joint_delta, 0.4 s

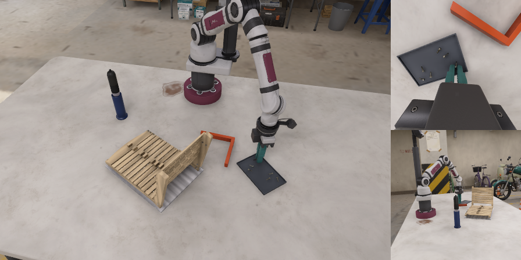R joints -39 49 94 -11 43 100, 343 271 15, 0 -1 -100, -95 -30 0, 6. Camera 993 191 765, -69 -16 -70, -22 98 -1

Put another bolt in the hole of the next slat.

R514484466462628358499
